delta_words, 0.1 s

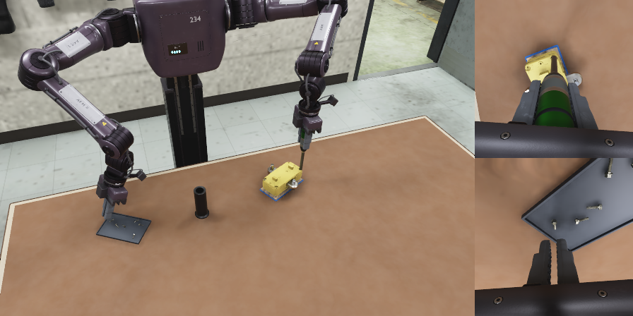R -428 935 818, -33 91 -26, 63 0 -78, 7. L 217 799 1012, -2 100 -1, 31 0 -95, 29. Base. Camera 1736, -1 65 76, 100 1 0

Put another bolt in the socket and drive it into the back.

R right 0 open 2 L down 6 away 1 tipaway 0 close 29 B500500500
